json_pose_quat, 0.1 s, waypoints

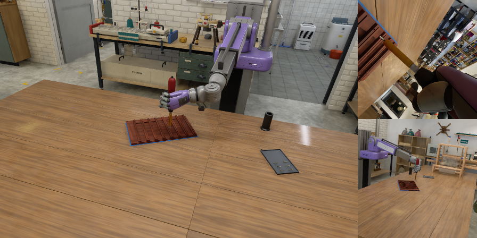R 718 -273 181, -34 -93 -10, 93 -32 -20, 0, tips 36 64 103, 19 32 73, 5 29 74, -8 26 68, -20 28 66. Base. Camera 1623 38 663, -83 -20 -52, -27 96 5
{"arm": {"position": [0.718, -0.273, 0.181], "rotation": [0.328, 0.563, 0.482, -0.586], "gripper": 0.000, "thumb": [0.036, 0.064, 0.103], "index": [0.019, 0.032, 0.073], "middle": [0.005, 0.029, 0.074], "ring": [-0.008, 0.026, 0.068], "little": [-0.020, 0.028, 0.066]}, "base": [0.000, 0.000, 0.000]}

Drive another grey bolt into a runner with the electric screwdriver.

{"arm": {"position": [0.708, -0.301, 0.181], "rotation": [0.300, 0.584, 0.454, -0.602], "thumb": [0.033, 0.067, 0.101], "index": [0.020, 0.030, 0.070], "ring": [-0.008, 0.026, 0.066], "little": [-0.019, 0.029, 0.052]}}
